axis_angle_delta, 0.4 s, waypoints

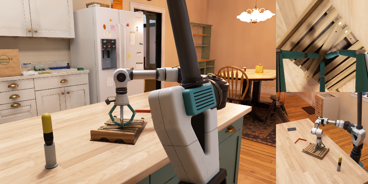R 577 -182 18, 0 0 -100, 73 -68 0, 21, tips 0 -18 167, 13 9 166, -13 9 166. Base. Camera -235 536 446, 68 -70 -20, -72 -69 -1

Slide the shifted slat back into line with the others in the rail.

position: 0.0 0.0 1.3; gripper: 0.6; thumb: 0.0 0.4 -0.1; index: -0.1 -0.2 -0.1; middle: 0.1 -0.3 -0.1
base: 0.0 0.0 0.0
